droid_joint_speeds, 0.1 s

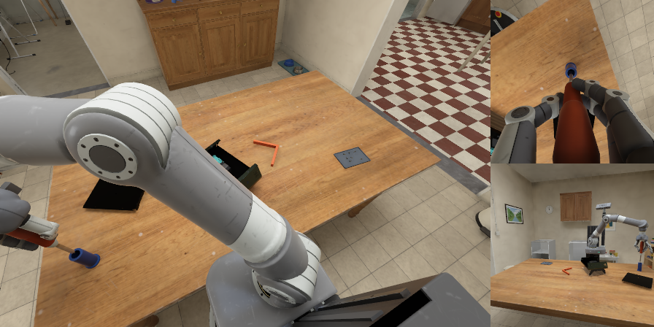R joints -41 34 25 76 -40 85 -18, 401 532 243, 2 2 -100, 49 87 3, 18, tips 0 -22 175, 30 7 178, 0 19 177, -30 94 176. Torso joints 672. Base. Camera 8 125 774, 56 -26 -79, -42 -91 0

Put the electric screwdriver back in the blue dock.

[0.00, 0.11, -0.01, 0.19, 0.07, -0.35, 0.19, 0.98, 0.000, 0.000, 0.000, 0.000, 0.000, 0.000, 0.000, 0.000, 0.000, 0.000, 0.000, 0.000, 0.000, 0.000, 0.000, 0.00]
